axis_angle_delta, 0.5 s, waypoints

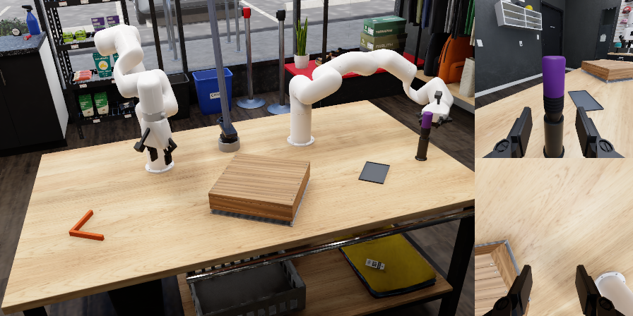R 383 -329 221, 0 0 -100, -71 -71 0, 56. L 350 787 141, 65 -76 0, -76 -65 0, 56. Camera 1753 -376 946, -85 20 -49, 26 96 -6

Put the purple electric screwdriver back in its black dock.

done
